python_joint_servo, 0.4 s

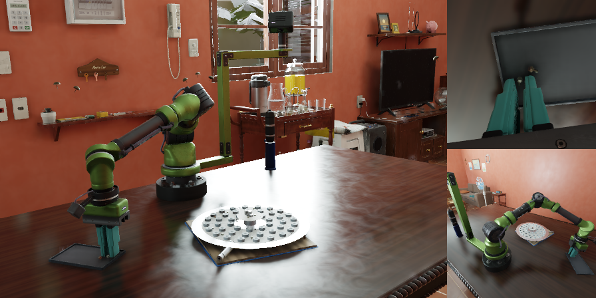R joints 17 64 -62 83 34 83 124, 298 -393 779, -2 3 -100, -82 -58 0, 11. Camera 1256 -786 1228, -77 60 -21, 62 79 -3
arm.servo_j([0.296, 1.124, -1.082, 1.453, 0.595, 1.451, 2.161])
arm.gripper.move(0.011)

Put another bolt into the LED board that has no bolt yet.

arm.servo_j([0.297, 1.133, -1.077, 1.456, 0.608, 1.440, 2.162])
arm.gripper.move(0.000)
